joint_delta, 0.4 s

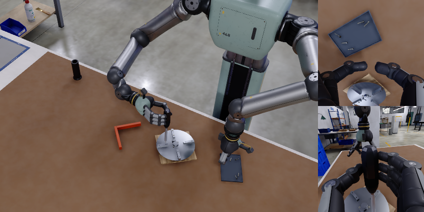R joints 15 45 -18 88 -65 42 107, 499 -154 229, 11 99 -4, 99 -11 3, 23, tips 0 -21 145, 23 19 146, 0 19 146, -23 19 147. L joints 98 27 -122 102 -61 2 -22, 497 146 125, -1 0 -100, 99 -10 -1, 12, tips 0 16 129, 23 -102 129, 0 -14 131, -23 -101 131. Torso joints 789. Base. Camera 1499 333 1477, -61 -32 -73, -48 88 2

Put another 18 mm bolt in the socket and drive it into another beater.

R498501503504501499502485t500528487i500485495m500486495r500486495 L512492459563531473194501t500500500i500500500m500500500r500498498 T498 B500500500
